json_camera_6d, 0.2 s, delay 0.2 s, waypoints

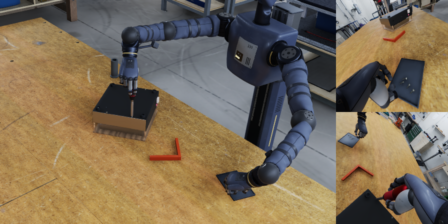R -147 -90 1763, -7 78 62, 5 62 -78, 22, tips 15 28 124, 23 65 124, 6 66 124, -10 43 56, -22 41 51. L 260 298 1624, 5 66 75, 91 27 -30, 2, tips 17 -34 107, 18 -60 108, 7 -44 74, -10 -41 66, -21 -39 59. Base. Camera 1152, 6 -83 -55
{"right": {"position": [-0.147, -0.090, 1.763], "rotation": [0.996, 0.030, 0.082, 0.045, 0.620, -0.783], "gripper": 0.022, "thumb": [0.015, 0.028, 0.124], "index": [0.023, 0.065, 0.124], "middle": [0.006, 0.066, 0.124], "ring": [-0.010, 0.043, 0.056], "little": [-0.022, 0.041, 0.051]}, "left": {"position": [0.260, 0.298, 1.624], "rotation": [0.403, -0.696, 0.594, 0.914, 0.272, -0.301], "gripper": 0.002, "thumb": [0.017, -0.034, 0.107], "index": [0.018, -0.060, 0.108], "middle": [0.007, -0.044, 0.074], "ring": [-0.010, -0.041, 0.066], "little": [-0.021, -0.039, 0.059]}, "base": [0.000, 0.000, 0.000]}

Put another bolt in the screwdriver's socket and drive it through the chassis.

{"right": {"position": [-0.146, -0.090, 1.762], "rotation": [0.996, 0.030, 0.081, 0.046, 0.618, -0.785], "gripper": 0.007, "thumb": [0.017, 0.047, 0.118], "index": [0.022, 0.057, 0.122], "middle": [0.006, 0.060, 0.121], "ring": [-0.011, 0.044, 0.055], "little": [-0.021, 0.040, 0.052]}, "left": {"position": [0.259, 0.298, 1.624], "rotation": [0.403, -0.696, 0.594, 0.914, 0.272, -0.301], "gripper": 0.002, "thumb": [0.017, -0.034, 0.107], "index": [0.018, -0.059, 0.108], "middle": [0.007, -0.044, 0.074], "ring": [-0.010, -0.041, 0.066], "little": [-0.021, -0.039, 0.059]}, "base": [0.000, 0.000, 0.000]}
